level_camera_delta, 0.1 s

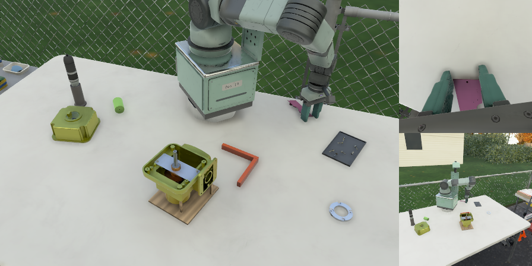R 411 798 1043, 0 100 0, -90 0 -43, 41. Camera 810, 0 65 76, 100 0 0

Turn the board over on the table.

R504501502500480500500
